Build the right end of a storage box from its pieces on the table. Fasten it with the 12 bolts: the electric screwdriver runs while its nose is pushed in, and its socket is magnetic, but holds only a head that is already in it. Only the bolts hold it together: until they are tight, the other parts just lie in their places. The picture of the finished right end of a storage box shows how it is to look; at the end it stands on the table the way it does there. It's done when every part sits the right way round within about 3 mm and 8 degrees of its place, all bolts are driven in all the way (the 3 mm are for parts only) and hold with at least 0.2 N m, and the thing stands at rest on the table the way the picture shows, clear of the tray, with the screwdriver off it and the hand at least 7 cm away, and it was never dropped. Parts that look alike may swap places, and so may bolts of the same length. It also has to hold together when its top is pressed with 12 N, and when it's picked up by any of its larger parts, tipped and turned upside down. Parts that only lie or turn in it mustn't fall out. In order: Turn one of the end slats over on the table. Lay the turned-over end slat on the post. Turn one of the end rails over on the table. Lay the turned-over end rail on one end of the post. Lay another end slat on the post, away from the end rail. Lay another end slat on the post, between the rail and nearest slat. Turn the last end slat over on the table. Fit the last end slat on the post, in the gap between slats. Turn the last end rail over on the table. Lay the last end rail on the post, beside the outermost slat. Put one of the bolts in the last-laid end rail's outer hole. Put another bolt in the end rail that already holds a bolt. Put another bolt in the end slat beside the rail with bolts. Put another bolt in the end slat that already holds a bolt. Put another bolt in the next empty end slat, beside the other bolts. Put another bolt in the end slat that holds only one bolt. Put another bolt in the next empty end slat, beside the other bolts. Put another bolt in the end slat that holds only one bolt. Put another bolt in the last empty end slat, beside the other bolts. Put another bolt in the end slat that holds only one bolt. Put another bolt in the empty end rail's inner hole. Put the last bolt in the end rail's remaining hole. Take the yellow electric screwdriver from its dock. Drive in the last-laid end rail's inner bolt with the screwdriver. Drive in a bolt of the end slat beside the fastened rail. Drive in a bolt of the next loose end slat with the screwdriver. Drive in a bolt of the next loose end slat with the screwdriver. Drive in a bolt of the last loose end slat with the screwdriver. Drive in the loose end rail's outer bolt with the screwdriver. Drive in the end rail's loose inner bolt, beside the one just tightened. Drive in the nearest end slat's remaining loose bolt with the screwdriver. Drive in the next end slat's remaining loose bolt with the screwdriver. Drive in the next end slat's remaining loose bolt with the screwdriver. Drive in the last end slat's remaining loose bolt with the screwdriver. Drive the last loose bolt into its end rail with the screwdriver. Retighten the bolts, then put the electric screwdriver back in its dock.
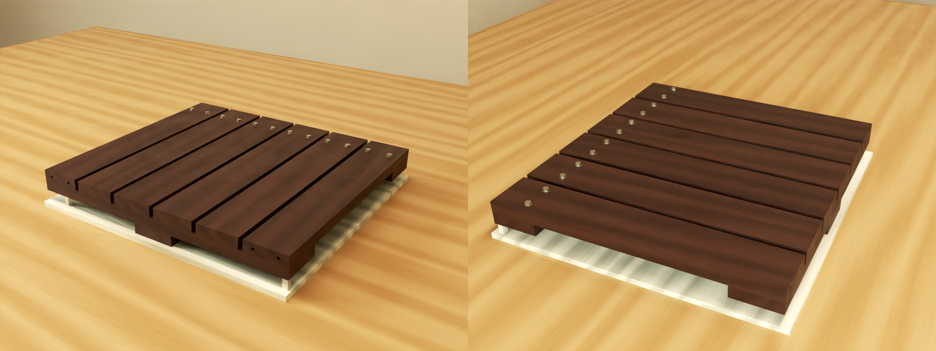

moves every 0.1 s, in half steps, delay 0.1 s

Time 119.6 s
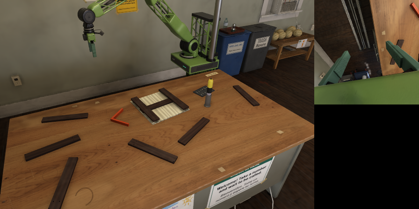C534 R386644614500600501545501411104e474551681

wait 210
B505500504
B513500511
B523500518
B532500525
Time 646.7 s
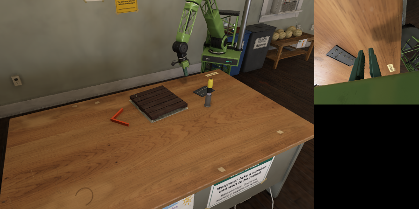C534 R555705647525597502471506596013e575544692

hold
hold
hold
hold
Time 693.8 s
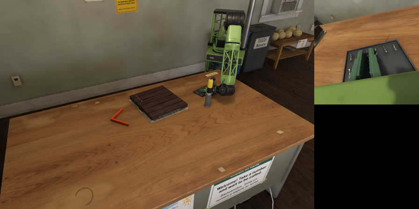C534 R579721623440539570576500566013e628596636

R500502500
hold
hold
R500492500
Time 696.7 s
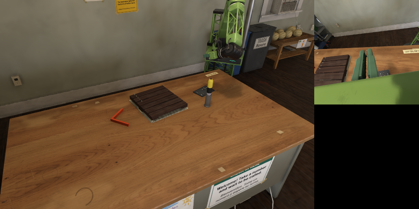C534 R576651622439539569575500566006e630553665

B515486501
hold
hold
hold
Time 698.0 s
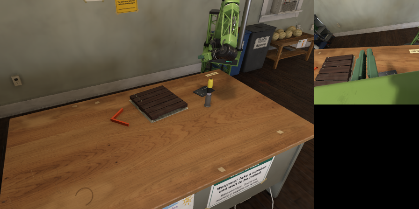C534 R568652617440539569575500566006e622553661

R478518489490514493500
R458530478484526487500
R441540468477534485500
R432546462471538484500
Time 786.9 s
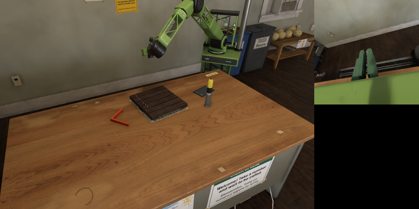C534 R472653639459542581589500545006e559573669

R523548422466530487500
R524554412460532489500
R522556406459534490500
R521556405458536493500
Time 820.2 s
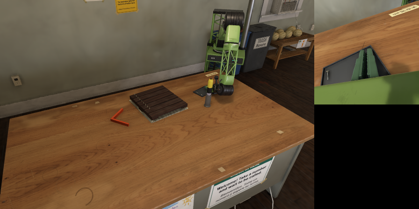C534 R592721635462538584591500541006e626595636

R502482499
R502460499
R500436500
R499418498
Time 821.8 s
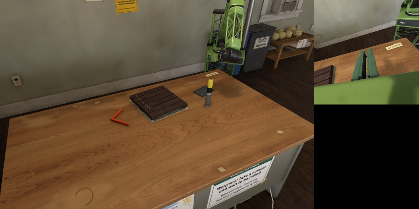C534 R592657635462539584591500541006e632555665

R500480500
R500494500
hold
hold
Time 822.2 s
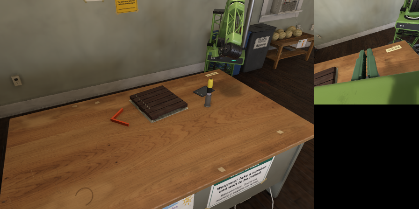C534 R592651635462538584591500541006e633552667

R500500500
B501499498
B506494486
B514486469
B520480456
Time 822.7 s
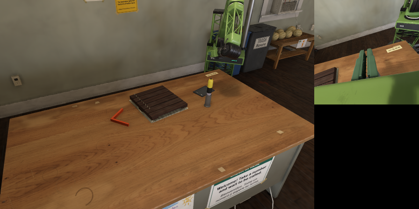C534 R589651635463538585592500540006e630552667

B521480456
B516486467
B507494485
hold
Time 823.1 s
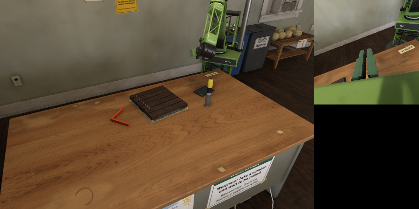C534 R558652640475538589596500528006e603552667

hold
hold
hold
hold
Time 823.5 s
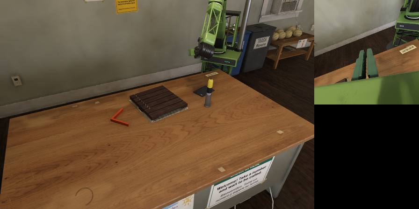C534 R558651640474538589596500528006e603552667

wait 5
R498502497
R488510484493504497500
R479520466485510496500
R466530448478516496500
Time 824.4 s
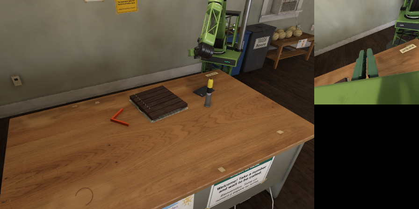C534 R557652639476540588596500527006e602553666

R460540433470520496500
R454544425468522496500
R451544420466522497500
R449546418464522498500
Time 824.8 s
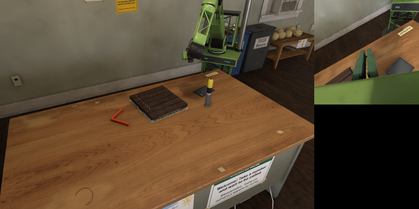C534 R548660625489557581599501512006e593560663

R448544417464522501500
R447544418465522503500
R447546418465522503500
R445546419463522504500
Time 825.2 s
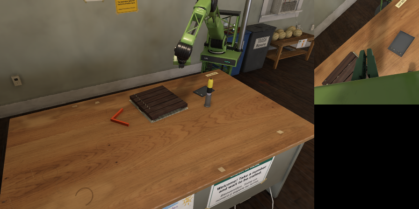C534 R537670607502576565600502495006e582570659

R444544417465524505500
R443544416464524508500
R442544414465522510500
R443538413466522511500
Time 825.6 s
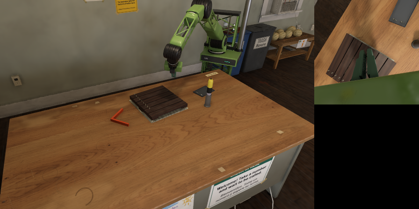C534 R525680589508590543597502477006e572580656

R441540410468522513500
R440540412466524514500
R439540413467524516500
R439538413468522518500
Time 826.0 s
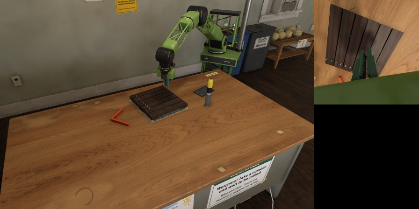C534 R512688570505598519592503460006e565590652

R438540412468522520500
R438538416468522520500
R441538420471522521500
R448546429475520520500
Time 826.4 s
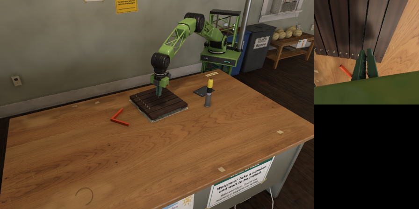C534 R498696551493600497583504444006e561601648

R456548441480516517500
R473544465488510511500
R488536486
R498518497497500502500
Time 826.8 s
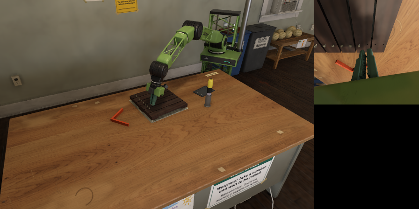C534 R489707539481597485575505434006e559613644

hold
hold
R502500499
hold
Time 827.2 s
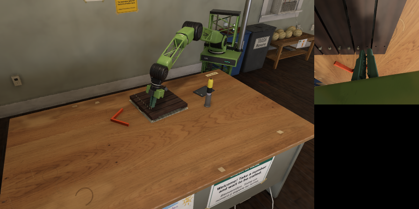C534 R489709539480597484575504434006e559613644

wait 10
R500502500
R500508500
R500510500
R502510499
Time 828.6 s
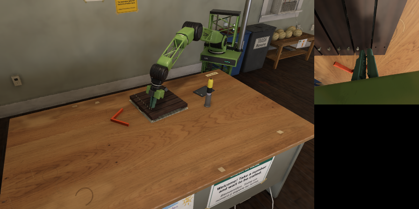C534 R489710539480597484575504434006e559614643

R502508499
R500508500
R498506501
R498506501
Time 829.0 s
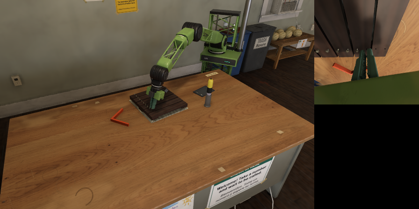C534 R489712539480597484575504434006e559614643

R500506500
R500504500
R500504500
R500506500
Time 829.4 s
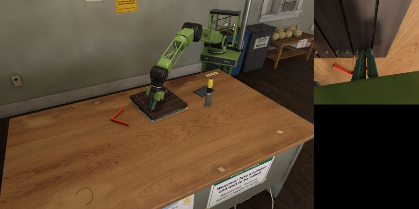C534 R489713539480597484575504434006e558615643

R500508500
R500500500
hold
hold
hold
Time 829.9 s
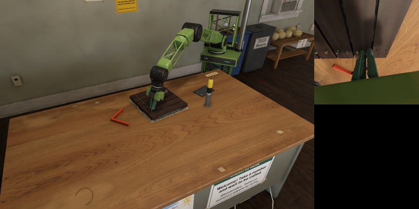C534 R489713539480597484575504434006e558615643

hold
hold
hold
hold
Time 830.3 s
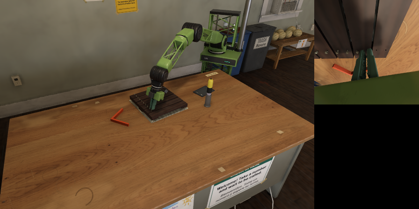C534 R489713539480597483575504434006e558615643

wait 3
R500502500
R500504500
R500506500
R500508500
R502510499
R500500500
hold
hold
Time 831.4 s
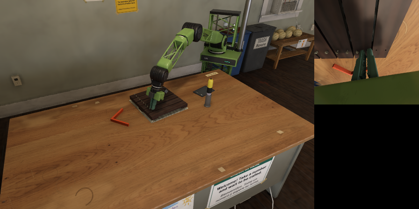C534 R489713539480597484575504434006e559615643

hold
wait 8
R500498500
R502496499
R503496500
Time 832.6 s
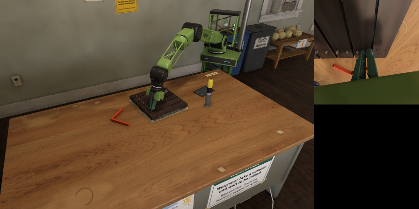C534 R489713539480597484575504434006e558615643

R501500502
R500502500
R500504500
R500504500
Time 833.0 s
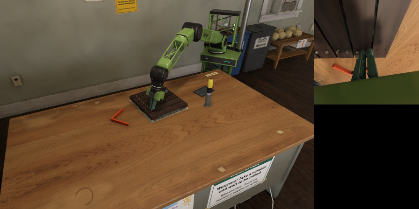C534 R489713539480597484575504434006e559615643

R500504500
R500504500
hold
R500506500
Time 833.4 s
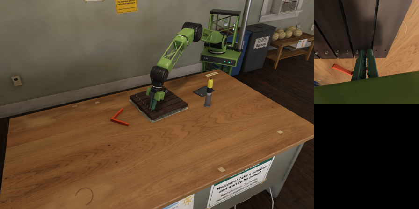C534 R489713539480597483575504434006e559615643

hold
hold
hold
hold
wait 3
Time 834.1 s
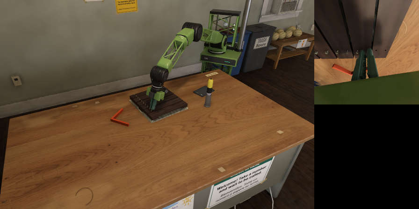C534 R489713539480596483575504434006e559615643

hold
R500502500
R500500500
R501496502
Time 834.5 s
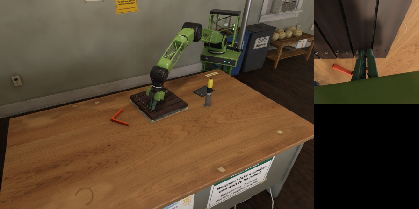C534 R489713539480597484575504434006e559615643

hold
hold
R500502500
R500504500
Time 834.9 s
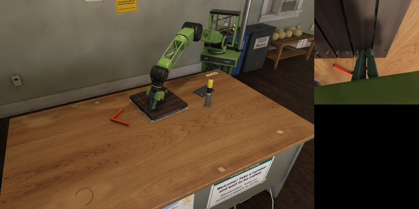C534 R489712539480597484575504434006e559614643

R500506500
R500506500
R500506500
hold
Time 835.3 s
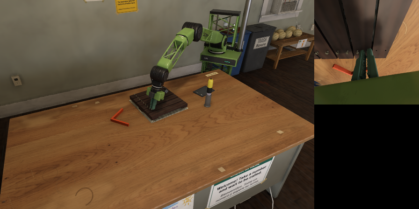C534 R489713539480596483575504434006e559614643

hold
hold
hold
hold
hold
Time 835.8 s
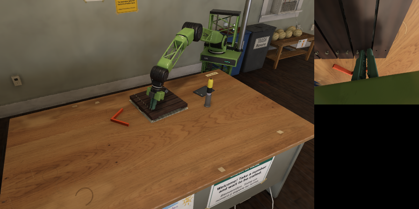C534 R489713539480596483575504434006e559614643

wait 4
R500504500
R500500500
R500498500
hold
hold
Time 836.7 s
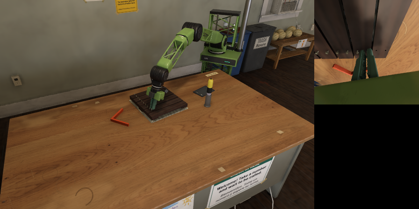C534 R489713539480597484575504434006e559615643

hold
R500502500
hold
R500504500
R500504500
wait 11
R498498501
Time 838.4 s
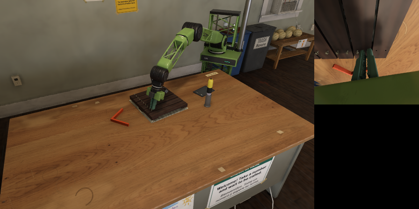C534 R489713539480597483575504434006e559615643

R498496501
R500496500
hold
R500502500
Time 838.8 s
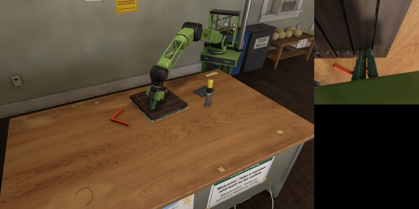C534 R489712539480597484575504434006e559614643

hold
R500504500
R500504500
R500504500
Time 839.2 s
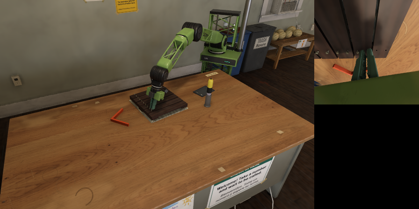C534 R489713539480597484575504434006e559615643

R500504500
hold
hold
hold
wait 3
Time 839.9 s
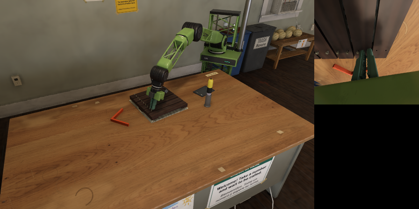C534 R489713539480597483575504434006e559614643

hold
hold
hold
R500502500
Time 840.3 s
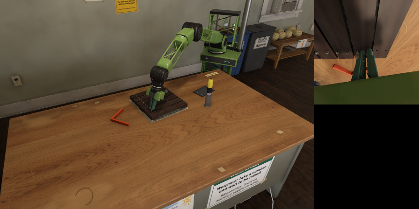C534 R489713539480597483575504434006e559614643

R500498500
R500496500
R502496499
hold
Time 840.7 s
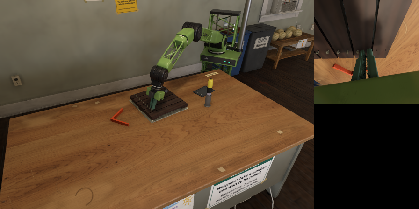C534 R489712539480597484575504434006e559614643

hold
R499502498
R499504498
R500506500
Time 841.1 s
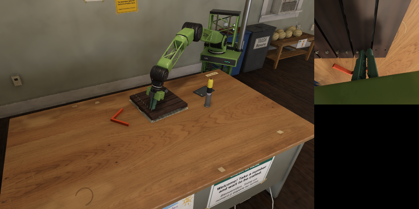C534 R489713539480597484575504434006e559615643

R501504502
hold
R500504500
hold
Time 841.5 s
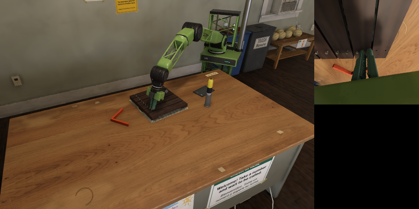C534 R489713539480597483575504434006e559615643

hold
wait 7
R502500499
R502496499
R500496500
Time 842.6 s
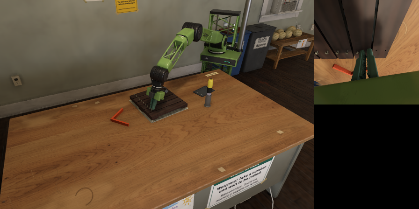C534 R489713539480597484575504434006e559615643

hold
R498502501
hold
R500504500
